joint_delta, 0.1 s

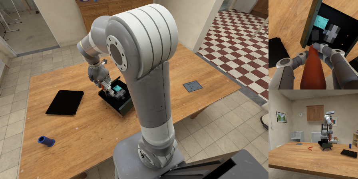R joints -19 12 -6 111 -17 67 132, 518 114 212, 0 0 -100, -74 -67 0, 18, tips 0 -22 175, 30 7 177, 0 19 177, -30 94 176. Torso joints 672. Base. Camera 8 125 774, 56 -26 -79, -42 -91 0

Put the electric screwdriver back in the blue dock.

R516498515503496499363485t500524490i500488495m500475489r500500500 B500500500
